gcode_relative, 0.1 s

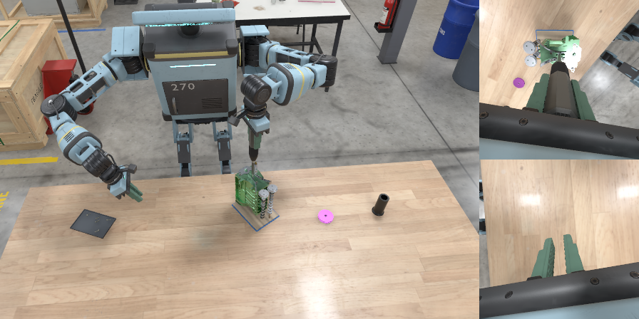R 500 -227 157, 1 47 -89, 99 12 7, 16. L 474 196 372, 0 0 -100, -94 -34 0, 31. Base. Camera 1338 77 1191, -69 6 -72, 9 100 0

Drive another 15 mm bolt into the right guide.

T1 G91 G1 X3.8 Y-19.3 Z-9.7 A-2.7 B-0.3 C1.3 S15.6
T2 G91 G1 X0.0 Y0.0 Z0.0 A0.0 B0.0 C0.0 S0.0
